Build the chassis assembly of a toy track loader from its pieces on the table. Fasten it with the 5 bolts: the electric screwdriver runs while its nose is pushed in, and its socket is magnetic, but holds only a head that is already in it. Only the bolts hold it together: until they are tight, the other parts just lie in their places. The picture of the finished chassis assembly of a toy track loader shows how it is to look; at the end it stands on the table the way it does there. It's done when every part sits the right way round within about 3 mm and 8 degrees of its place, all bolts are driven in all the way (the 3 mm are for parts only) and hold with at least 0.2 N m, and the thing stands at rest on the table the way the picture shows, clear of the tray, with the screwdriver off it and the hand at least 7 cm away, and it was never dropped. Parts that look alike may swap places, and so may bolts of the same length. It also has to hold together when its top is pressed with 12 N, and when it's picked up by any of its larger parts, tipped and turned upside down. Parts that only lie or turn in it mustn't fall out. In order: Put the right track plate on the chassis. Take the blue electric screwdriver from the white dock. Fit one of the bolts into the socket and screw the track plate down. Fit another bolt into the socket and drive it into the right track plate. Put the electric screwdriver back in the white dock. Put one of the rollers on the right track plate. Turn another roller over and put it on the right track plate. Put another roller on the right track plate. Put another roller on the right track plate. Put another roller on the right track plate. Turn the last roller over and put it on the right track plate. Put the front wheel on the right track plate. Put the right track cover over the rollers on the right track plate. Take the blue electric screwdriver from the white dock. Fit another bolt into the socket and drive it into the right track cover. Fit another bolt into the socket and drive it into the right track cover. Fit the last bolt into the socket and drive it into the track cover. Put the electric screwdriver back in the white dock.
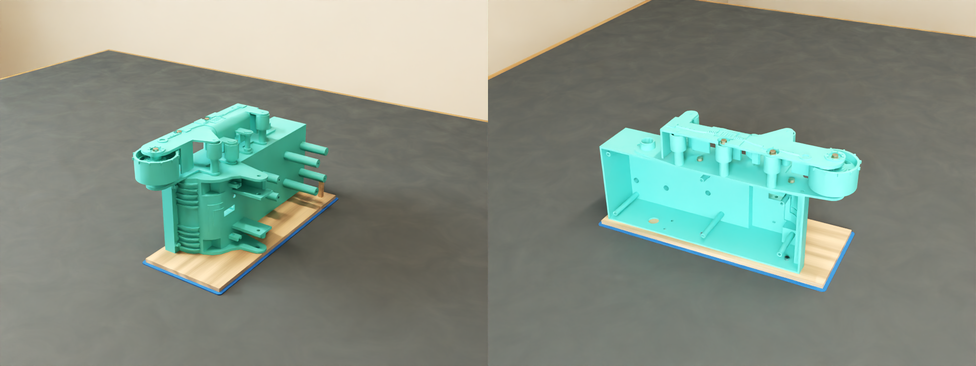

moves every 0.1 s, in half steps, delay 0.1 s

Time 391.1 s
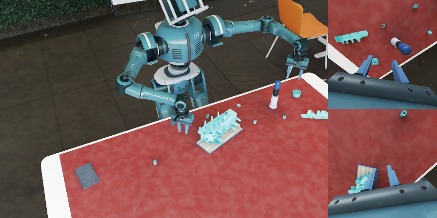C542 R501830560502600503407500537028e433756581 L672808641500600500414500552054e642756709

R411540452
R411544452500502500500
R413546453500502500500e463508520
R415548453499502502500 Le500500500
R421552455499502502500e479514512
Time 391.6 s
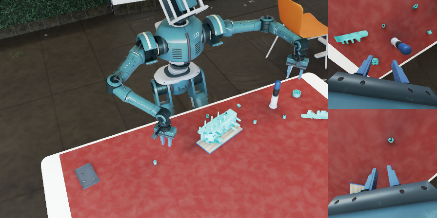C542 R478841547501600503408500538028e421759586 L672808641500600500414500552054e642755709

R431560462
R446554468498502499500
R461552482
R477542488499502502500
R492528494
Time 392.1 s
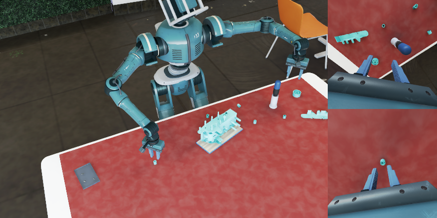C542 R465854541501600503408500539028e419764588 L672808641500600500414500552054e642756709

R498516496
R500508500
hold
hold
hold
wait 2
